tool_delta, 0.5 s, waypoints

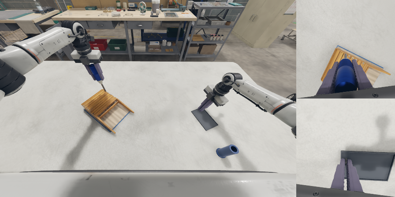R 361 576 361, -18 98 -4, 26 1 -96, 7. L -309 405 481, 0 100 1, 100 0 -1, 37. Base. Head 0 52. Camera 596, 0 79 62, 100 0 0

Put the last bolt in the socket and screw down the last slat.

R502509502499500500501 L500500504500500500463 B500500500 E500501
